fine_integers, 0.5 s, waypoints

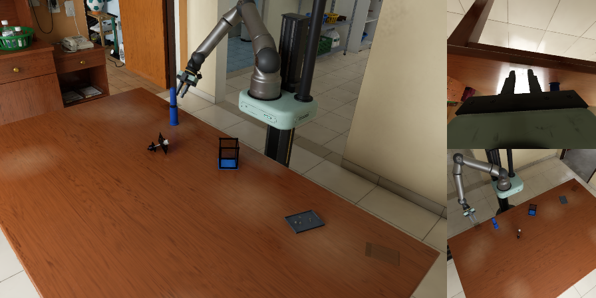R 210 -453 53, 61 3 -79, -22 97 -13, 26. Base. Camera 1293 1028 848, -59 -61 -53, -73 68 4
21048,-45319,5303,-3298,24657,-677,2564,0,0,0

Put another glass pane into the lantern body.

20269,-45427,4438,2682,22148,2004,2564,1,-18,-1
